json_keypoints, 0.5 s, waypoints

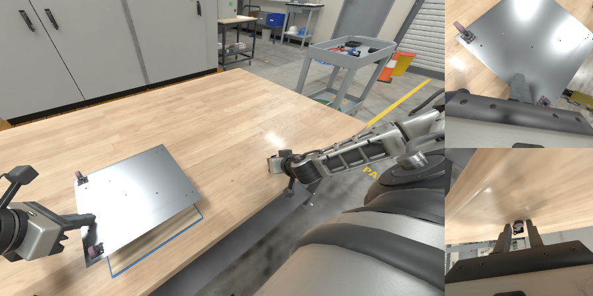R 365 -485 16, 67 -37 -64, 46 89 -4, 31. L 427 77 130, 29 -50 -81, -87 -50 0, 0. Base. Head -36 43. Camera 106 -50 507, 59 -44 -68, -59 -80 0
{"right": {"points": [284.5, -440.1, 92.7, 353.6, -507.5, 17.0, 376.9, -462.3, 15.1]}, "left": {"points": [391.7, 137.3, 227.5, 418.1, 71.9, 129.9, 435.4, 81.9, 130.0]}, "base": [0.0, 0.0, 0.000], "head": [-0.636, 0.742]}

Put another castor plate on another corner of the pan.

{"right": {"points": [285.3, -440.1, 92.8, 356.5, -503.3, 16.9, 375.4, -466.7, 15.3]}, "left": {"points": [392.4, 136.9, 223.1, 418.1, 71.9, 125.0, 435.4, 81.8, 125.0]}, "base": [0.1, 0.1, 0.000]}
